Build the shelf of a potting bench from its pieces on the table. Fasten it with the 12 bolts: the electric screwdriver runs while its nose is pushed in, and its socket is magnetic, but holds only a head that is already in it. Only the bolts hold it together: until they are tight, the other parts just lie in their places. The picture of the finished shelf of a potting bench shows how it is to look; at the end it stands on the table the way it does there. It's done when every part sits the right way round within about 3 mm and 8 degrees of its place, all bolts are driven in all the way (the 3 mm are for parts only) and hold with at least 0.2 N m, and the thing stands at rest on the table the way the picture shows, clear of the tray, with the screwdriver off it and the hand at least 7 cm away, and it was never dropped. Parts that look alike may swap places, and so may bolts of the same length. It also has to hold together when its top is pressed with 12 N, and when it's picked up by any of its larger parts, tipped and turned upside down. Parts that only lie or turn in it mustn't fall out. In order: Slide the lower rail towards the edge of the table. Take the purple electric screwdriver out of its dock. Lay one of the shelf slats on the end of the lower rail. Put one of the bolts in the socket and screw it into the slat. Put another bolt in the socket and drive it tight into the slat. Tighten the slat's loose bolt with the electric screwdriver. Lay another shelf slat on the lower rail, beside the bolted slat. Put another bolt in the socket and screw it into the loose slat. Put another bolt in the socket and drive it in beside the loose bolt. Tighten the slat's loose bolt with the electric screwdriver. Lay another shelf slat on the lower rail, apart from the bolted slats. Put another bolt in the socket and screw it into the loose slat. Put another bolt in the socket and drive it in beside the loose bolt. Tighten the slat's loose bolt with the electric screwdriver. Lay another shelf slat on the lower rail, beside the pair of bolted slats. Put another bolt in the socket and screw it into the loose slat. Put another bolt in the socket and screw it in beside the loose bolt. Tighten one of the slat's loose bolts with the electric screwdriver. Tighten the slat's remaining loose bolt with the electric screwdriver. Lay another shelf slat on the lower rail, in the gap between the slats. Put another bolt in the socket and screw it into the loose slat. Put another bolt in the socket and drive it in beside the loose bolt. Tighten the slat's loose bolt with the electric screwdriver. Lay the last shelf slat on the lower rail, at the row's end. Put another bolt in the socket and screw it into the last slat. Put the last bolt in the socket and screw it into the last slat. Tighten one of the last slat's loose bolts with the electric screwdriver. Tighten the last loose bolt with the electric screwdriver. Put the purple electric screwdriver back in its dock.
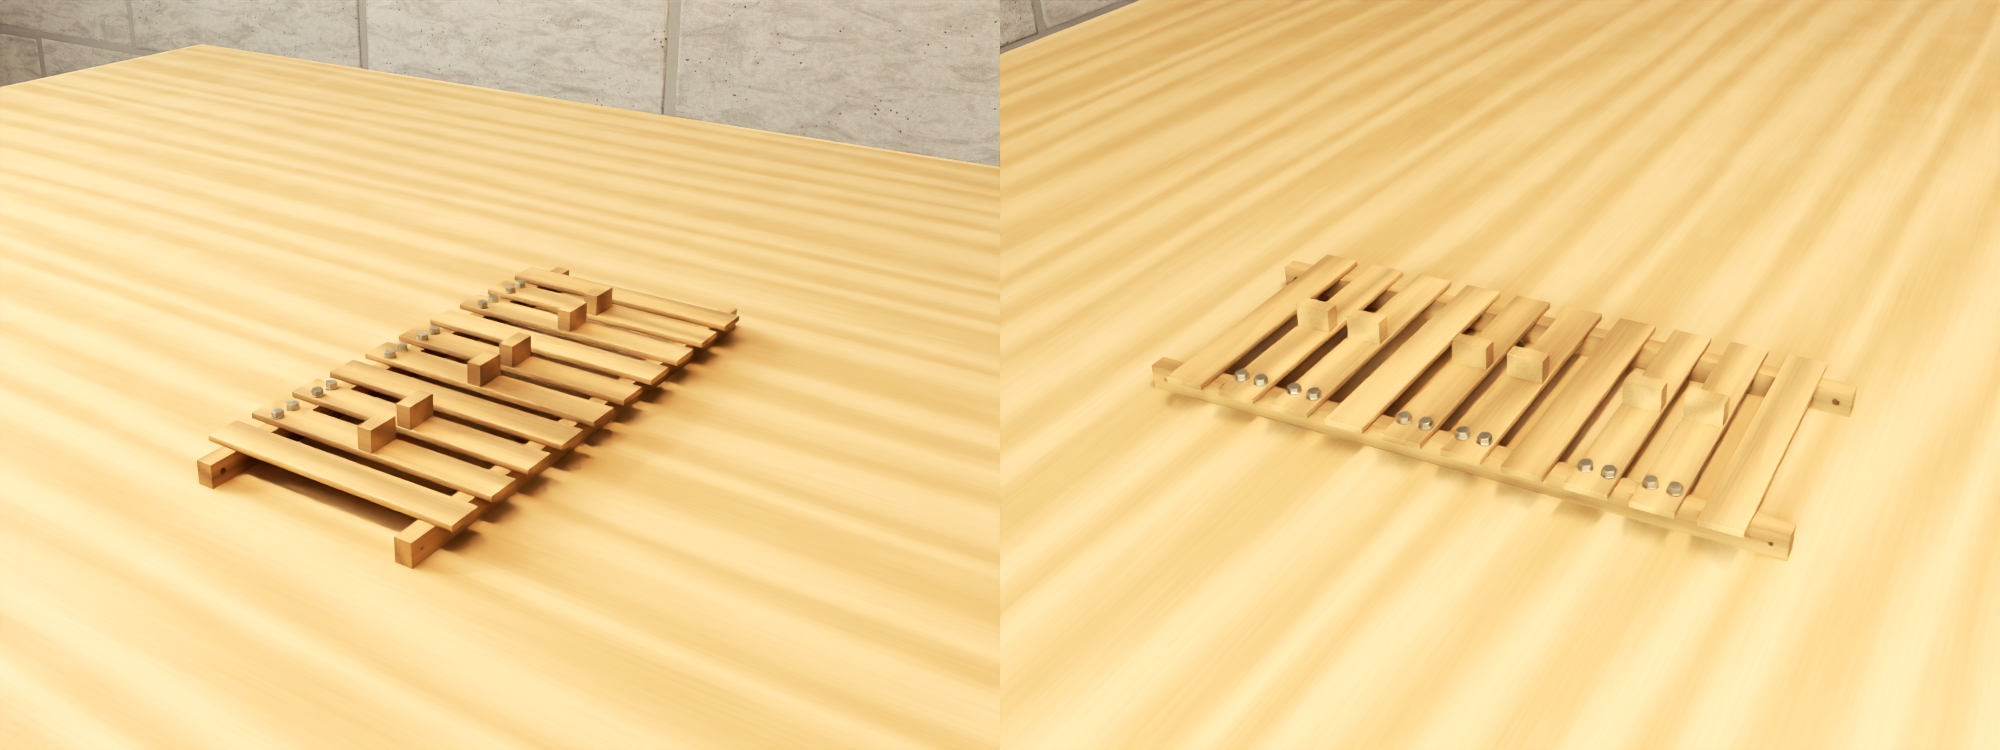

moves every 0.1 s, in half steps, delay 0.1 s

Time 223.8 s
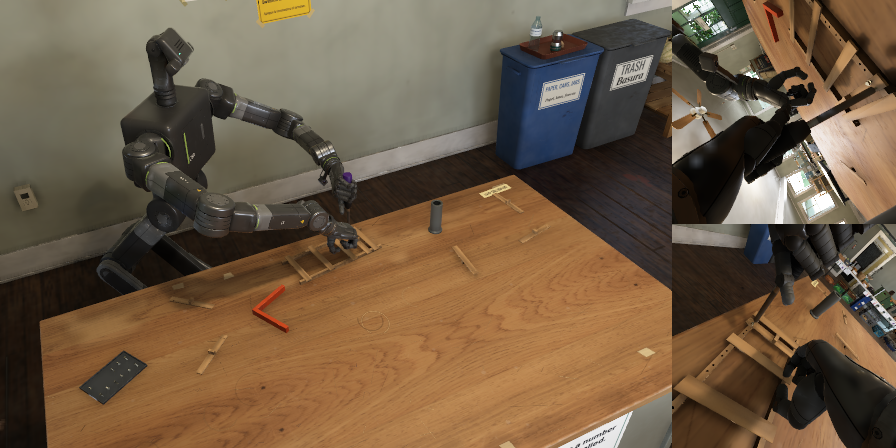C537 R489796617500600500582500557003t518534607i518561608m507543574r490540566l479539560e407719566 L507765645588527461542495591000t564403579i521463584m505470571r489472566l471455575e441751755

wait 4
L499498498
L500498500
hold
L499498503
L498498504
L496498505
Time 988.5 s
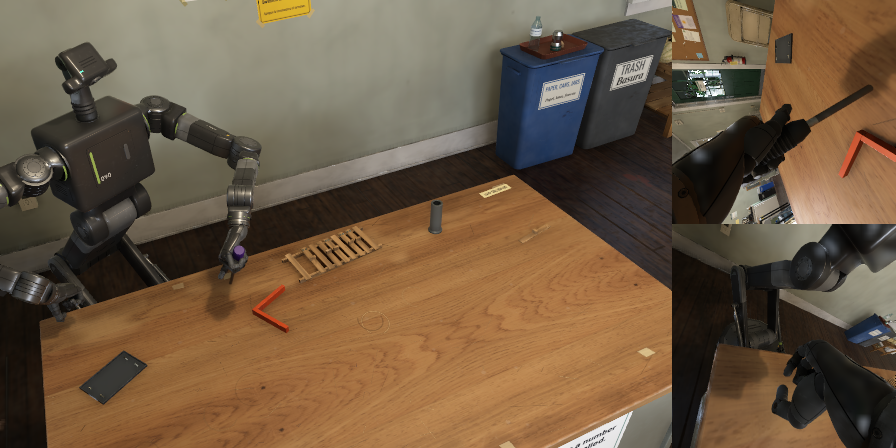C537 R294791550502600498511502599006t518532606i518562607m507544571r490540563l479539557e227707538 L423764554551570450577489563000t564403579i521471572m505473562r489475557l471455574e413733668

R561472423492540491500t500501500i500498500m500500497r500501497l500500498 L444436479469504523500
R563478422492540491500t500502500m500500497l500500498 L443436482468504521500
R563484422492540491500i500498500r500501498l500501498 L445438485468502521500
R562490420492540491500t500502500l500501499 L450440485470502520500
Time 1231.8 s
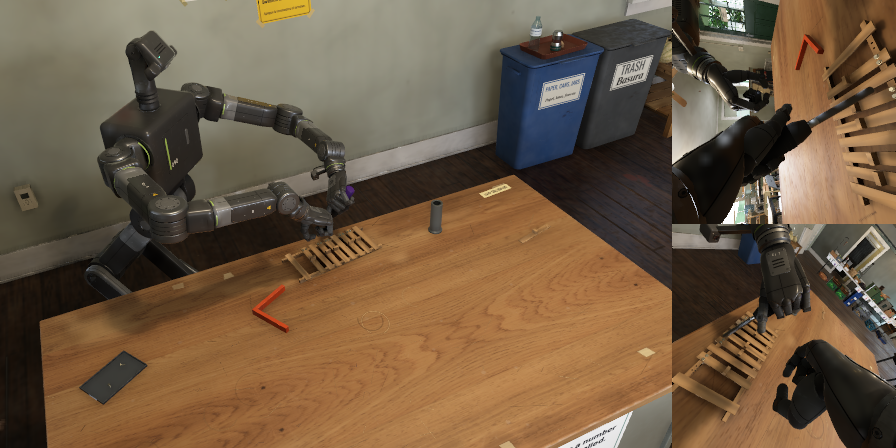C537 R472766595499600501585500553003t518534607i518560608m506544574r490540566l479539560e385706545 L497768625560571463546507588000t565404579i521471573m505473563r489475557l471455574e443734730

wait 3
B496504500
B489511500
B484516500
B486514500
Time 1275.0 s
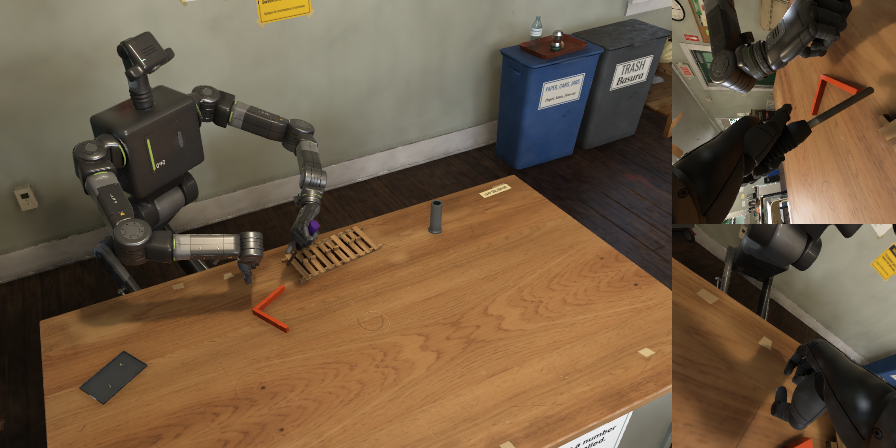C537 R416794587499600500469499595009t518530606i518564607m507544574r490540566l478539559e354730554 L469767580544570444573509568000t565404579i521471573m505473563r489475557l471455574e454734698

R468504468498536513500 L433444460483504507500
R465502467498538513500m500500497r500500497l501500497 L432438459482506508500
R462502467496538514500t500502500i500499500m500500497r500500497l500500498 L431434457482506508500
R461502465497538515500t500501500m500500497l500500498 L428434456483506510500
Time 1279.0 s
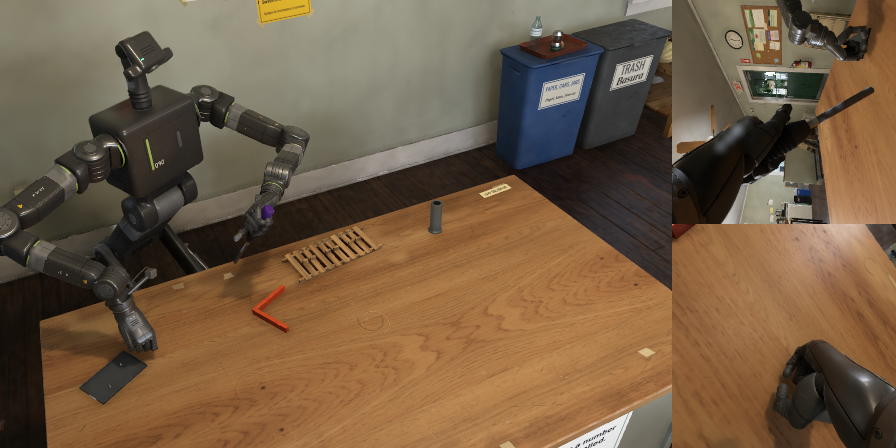C537 R350800531479593531562537431003t518534607i518560608m506543574r490540566l479539559e275712547 L439740560530556423575535556000t565404579i521471573m505473563r489475557l471455574e451734685

R461500472479534496500
R462500474478534494500
R462500474477534492500
R461500472476532491500
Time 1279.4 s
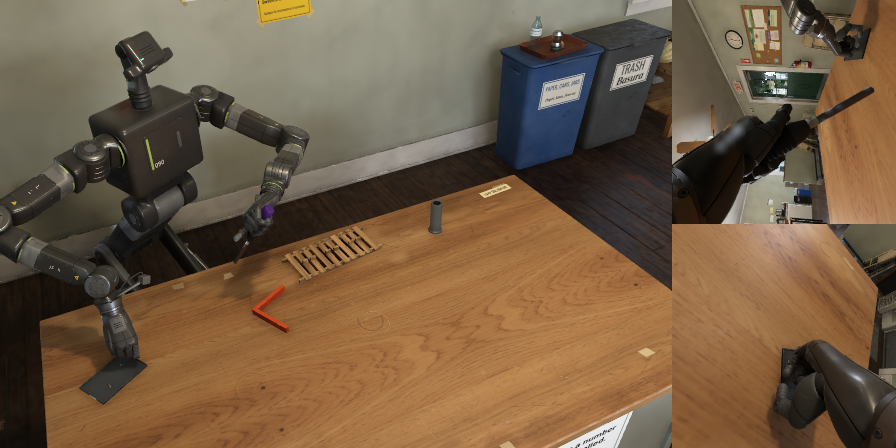C537 R343800525488597522544525414003t518534607i518560608m506543574r490540566l479539559e270710550 L439740560531556423575535556000t565404579i521471573m505473563r489475557l471455574e451734685

R458500471476532491500
R458500471476530491500
R466500478480524493500
R475498485484518493500
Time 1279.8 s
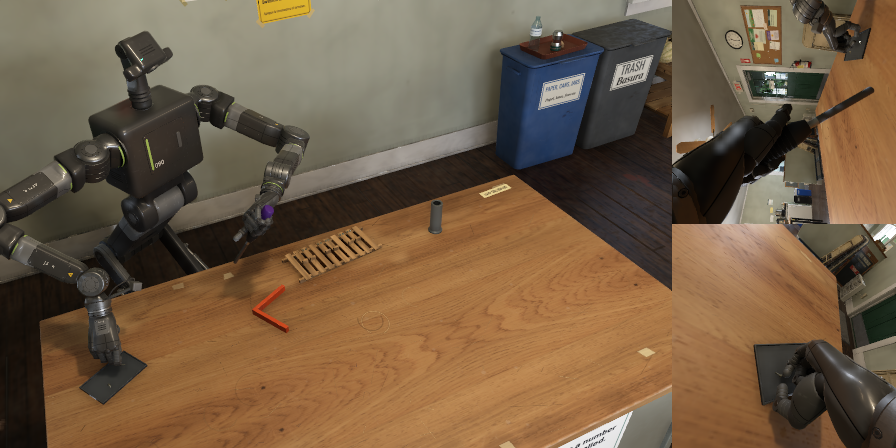C537 R335801518497600508525508404003t518534607i518560608m506543574r490540566l479539559e265708553 L439740560531556423575535556000t565404579i521471573m505473563r489475557l471455574e451734685

R486498492491510496500
hold
hold
hold
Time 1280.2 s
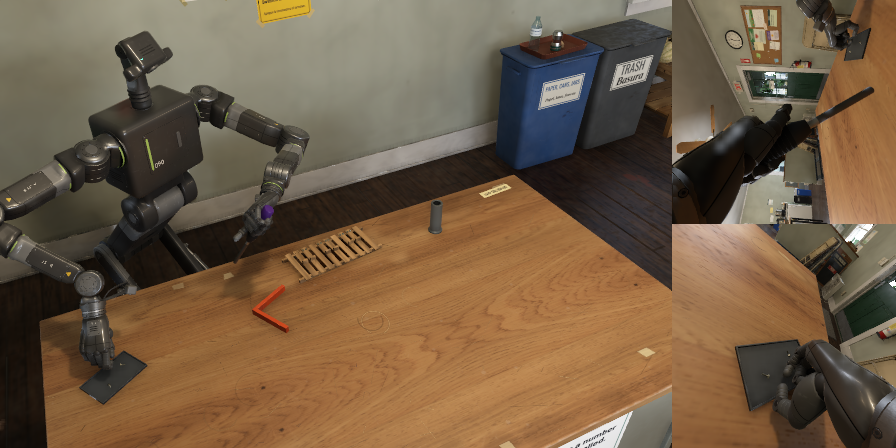C537 R332801515501600500517500401003t518534607i518560608m506543574r490540566l479539559e264708554 L439740560531556423575535556000t565404579i521471573m505473563r489475557l471455574e451734685

hold
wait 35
R502498496
R508498486500502500500
R515498478
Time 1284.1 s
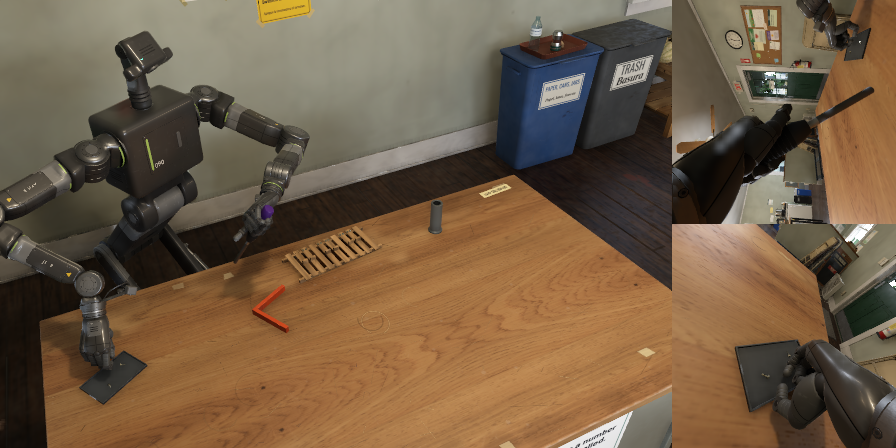C537 R332801515501600500517500401003t518534607i518560608m506543574r490540566l479539559e264708554 L439740560531556423575535556000t565404579i521471573m505473563r489475557l471455574e451734685

R518498476
R513498483
R508496493
hold
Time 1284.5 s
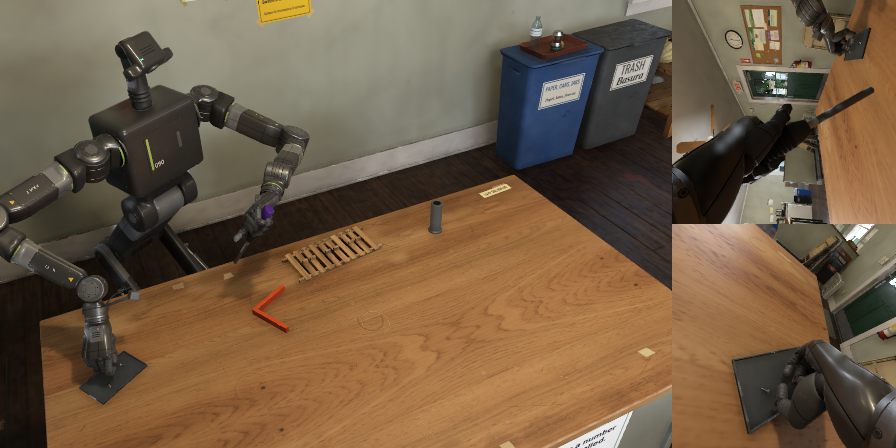C537 R335801510501600501516501401003t518534607i518560608m506543574r490540566l479539559e267709552 L439740560531556423575535556000t565404579i521471573m505473563r489475557l471455574e451734685

hold
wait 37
R501500506
R507504512
R512510521
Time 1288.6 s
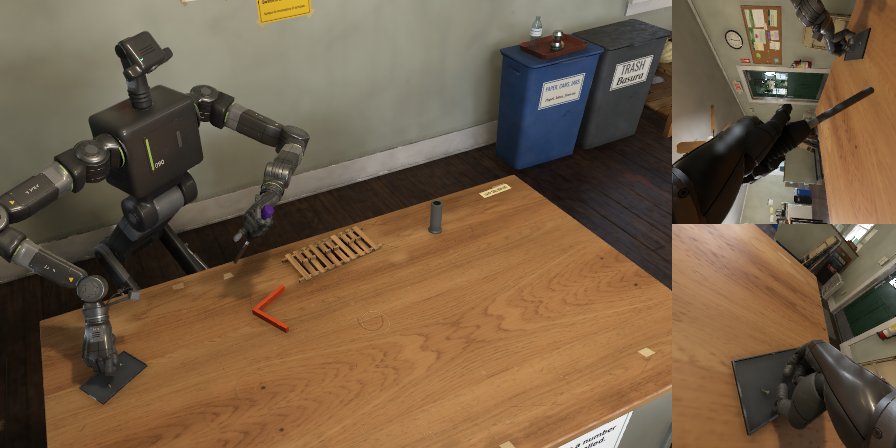C537 R336801510501600501516500401003t518534607i518560608m506543574r490540566l479539559e267709552 L439740560531556423575535556000t565404579i521471573m505473563r489475557l471455574e451734685

R514514524
R512516521
R509516516
R505514509
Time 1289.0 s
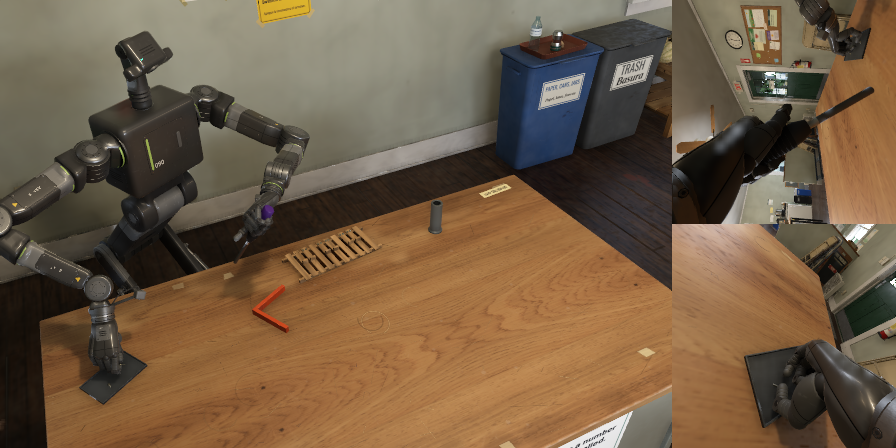C537 R338804514501600501516500401003t518534607i518560608m506543574r490540566l479539559e270711550 L439740560531556423575535556000t565404579i521471573m505473563r489475557l471455574e451734685

R500512504
R499506503
R499504503500502500500
hold
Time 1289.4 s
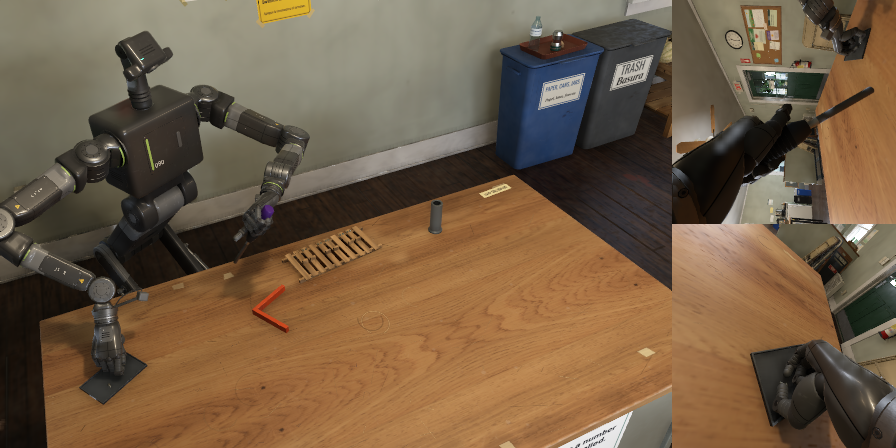C537 R339807515501600500516500401002t518534606i518560607m506543574r490540566l479539559e271712550 L439740560531556423575535556000t565404579i521471573m505473563r489475557l471455574e451734685

Ri499500501
Rt499499500i499501501
Rt500504500i500496501
R498504504
hold
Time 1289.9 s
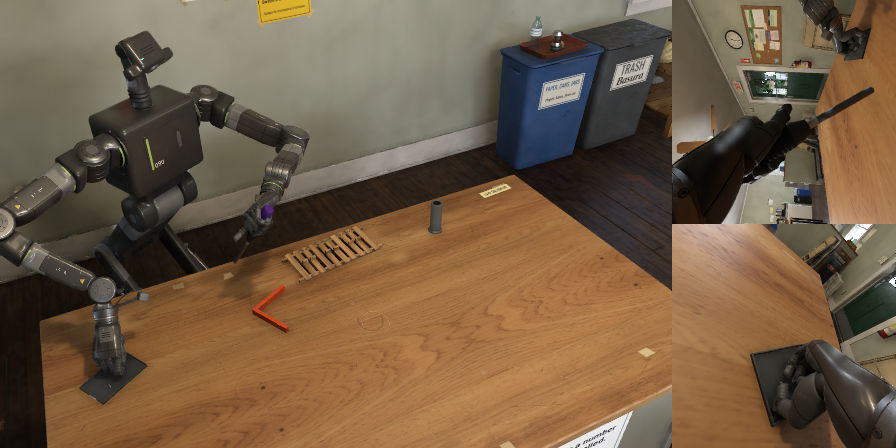C537 R339807515501600500515500401002t517535606i518559607m506543574r490540566l479539559e271712549 L439740560531556423575535556000t565404579i521471573m505473563r489475557l471455574e451734685

Ri500496501
Rt500501500
Rt500501500i501496501
R497498506t500503501i501496501
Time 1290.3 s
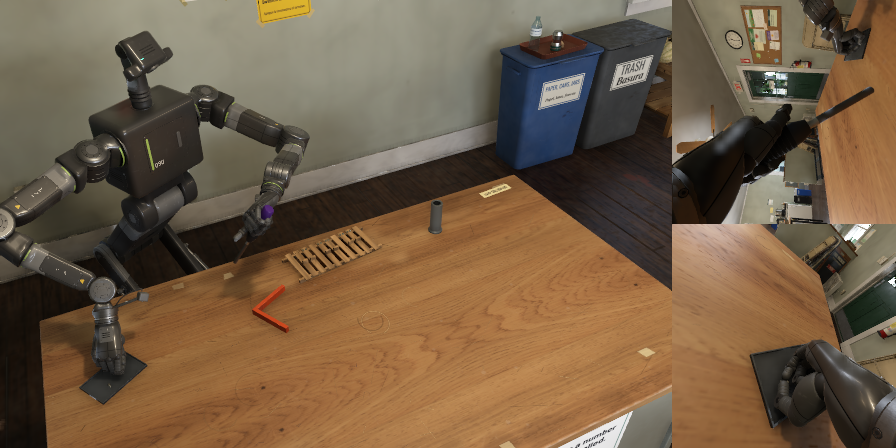C537 R339807514501600500515500401000t518538606i519555607m506543574r490540566l479539559e271712549 L439740560531556423575535556000t565404579i521471573m505473563r489475557l471455574e451734685

R497490506i500497501
R498482504t500500499i500501500
R499474503t500503497i500497497m500500499r500500499l500501499
R499472503t500505496i501494496m500500497r500501498l500501498
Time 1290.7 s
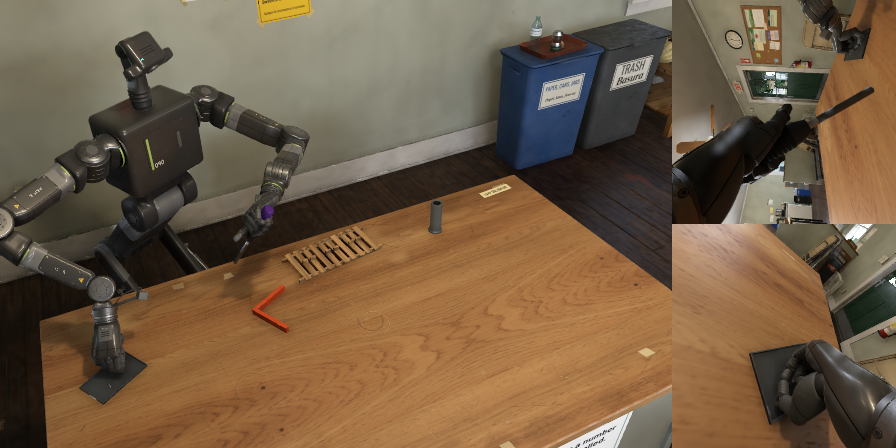C537 R338805515501600500515500401000t518540607i519553609m506543574r490540566l479539559e270712550 L439740560531556423575535556000t565404579i521471573m505473563r489475557l471455574e451734685

R498472501r500500497
R498480501t500506498i501493497m500500497r500500497l500500498
R501488502t501507497m500500497r500500497l500500498
Rt501508496i502492495
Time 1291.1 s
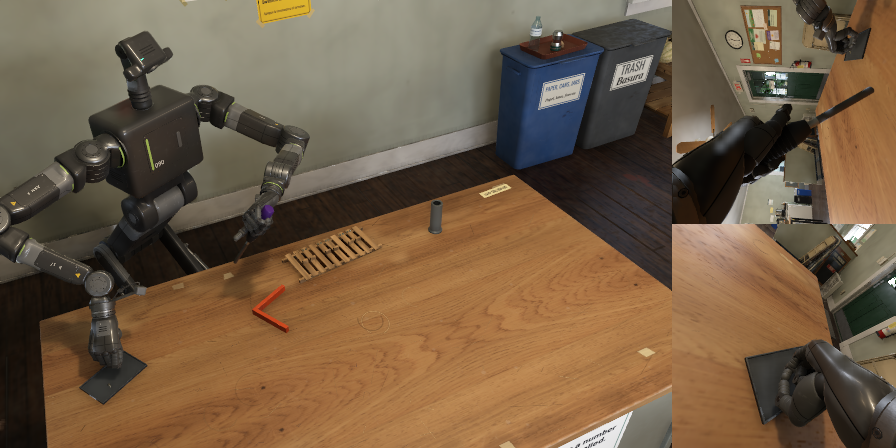C537 R338801515501600500515500401000t518540606i519552608m506543571r490540563l479540557e268710551 L439740560531556423575535556000t565404579i521471573m505473563r489475557l471455574e451734685

Rr500501498l500501498
Rt501509495i502491494m500501498
hold
Rt501510494i500490493r500501499l500500499
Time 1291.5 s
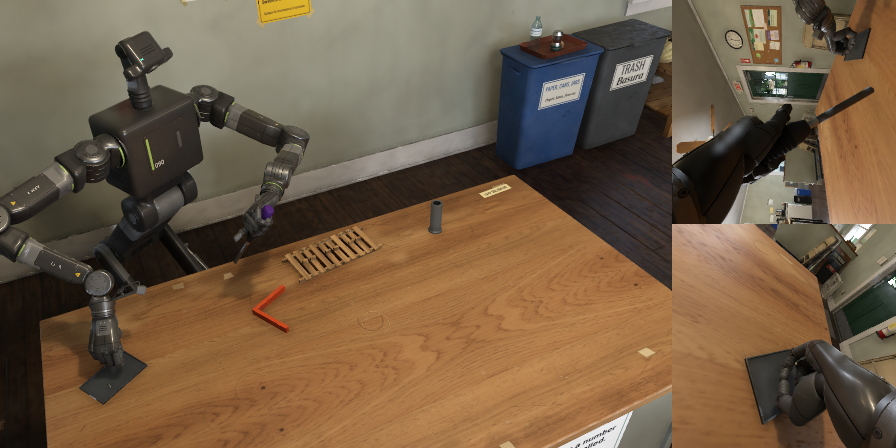C537 R338801515501600500515500401000t517540606i521552608m506544569r490541561l478540555e268710551 L439740560531556423575535556000t565404579i521471573m505473563r489475557l471455574e451734685

Rt502511494m500500499
Ri502489492r500501499
Rt502512493i502488492m500500499r499500499l500500499
Ri502488491m500500499
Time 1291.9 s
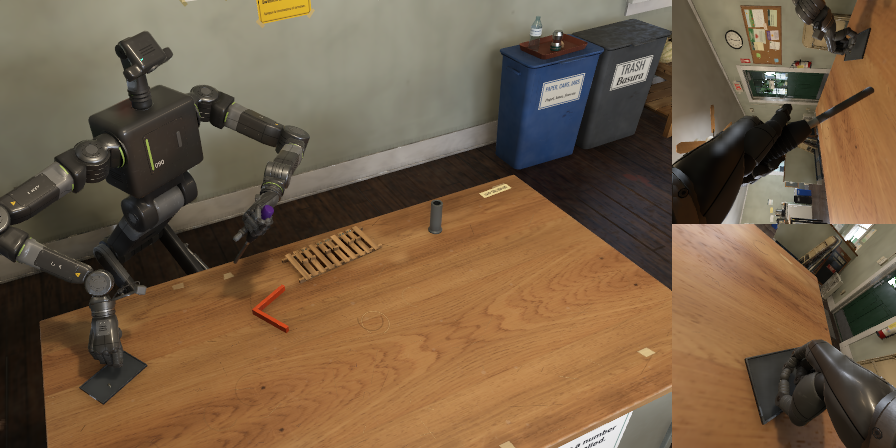C537 R338801515501600500515500401000t517540607i520552608m506544567r490542560l478540554e268710551 L439740560531556423575535556000t565404579i521471573m505473563r489475557l471455574e451734685

Rt502513492i502487490m500500499r500500499
Rm500500499r500501499l501501499
Rt503514492i503486490m500500499
Rt503514491i503486489m500500499r500501499
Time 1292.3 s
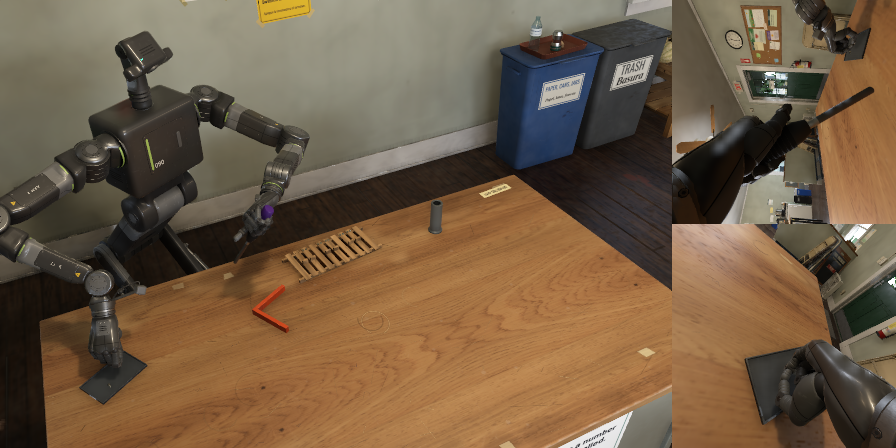C537 R338801515501600500515500401000t517540606i519552608m506544566r490542559l478541553e268710551 L439740560531556423575535556000t565404579i521471573m505473563r489475557l471455574e451734685

Rt503515491i503485489m500500499r500500499l500500499
Rt503516490i503485488m500501499r500500498
Ri503484488m500501498
Rt503517489i503484487
Rl500501499
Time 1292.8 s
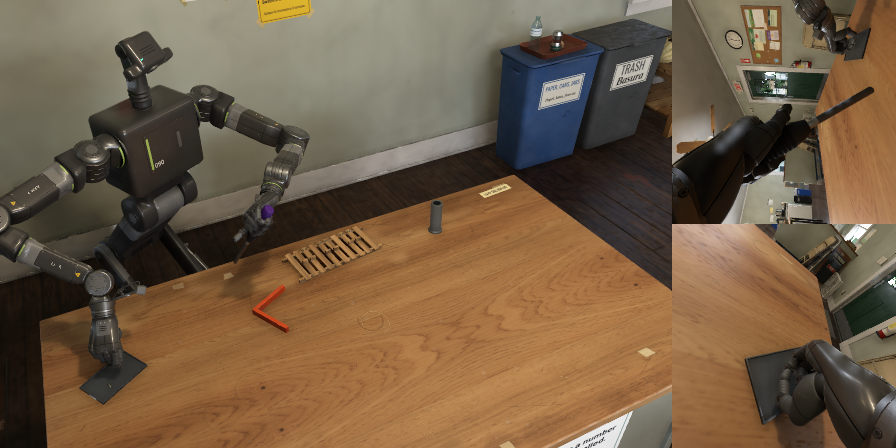C537 R338801515501600501515500401000t517540607i519552608m506545564r490542557l478541552e268710551 L439740560531556423575535556000t565404579i521471573m505473563r489475557l471455574e451734685

Rr500501499
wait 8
Rt503516490
hold
hold
hold
hold
hold
Ri504483487
R498486501
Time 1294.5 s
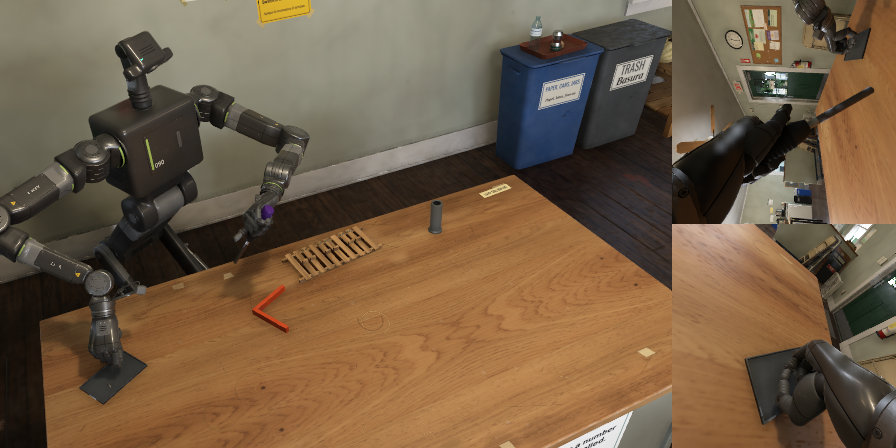C537 R338801515501600501515500401000t517540607i519552608m507545563r490543556l478542551e268710551 L439740560531556423575535556000t565404579i521471573m505473563r489475557l471455574e451734685

R498470501500498500500
R506460506502492503500t504516490
R517462513505482509500
R528468521508472514500
